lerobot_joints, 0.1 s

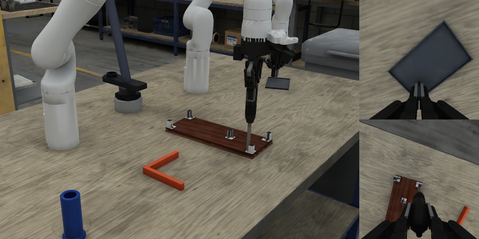R joints 25 37 -11 75 7 68 -18, 525 -44 198, 1 1 -100, 32 -95 0, 28. L joints -71 36 -15 120 21 26 58, 238 654 39, -1 0 -100, -29 -96 0, 2. Camera 1074 -1027 571, -58 72 -38, 77 63 1
{"right_j1.pos": 25.3, "right_j2.pos": 37.2, "right_j3.pos": -11.1, "right_j4.pos": 75.1, "right_j5.pos": 7.4, "right_j6.pos": 67.8, "right_j7.pos": -18.1, "right_grip.pos": 33, "left_j1.pos": -71.3, "left_j2.pos": 35.7, "left_j3.pos": -14.6, "left_j4.pos": 120.4, "left_j5.pos": 21.0, "left_j6.pos": 26.5, "left_j7.pos": 57.8, "left_grip.pos": 2}

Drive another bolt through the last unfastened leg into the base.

{"right_j1.pos": 25.3, "right_j2.pos": 37.1, "right_j3.pos": -11.1, "right_j4.pos": 75.1, "right_j5.pos": 7.4, "right_j6.pos": 67.9, "right_j7.pos": -18.1, "right_grip.pos": 0, "left_j1.pos": -71.5, "left_j2.pos": 35.7, "left_j3.pos": -14.7, "left_j4.pos": 120.3, "left_j5.pos": 21.0, "left_j6.pos": 26.5, "left_j7.pos": 57.8, "left_grip.pos": 0}
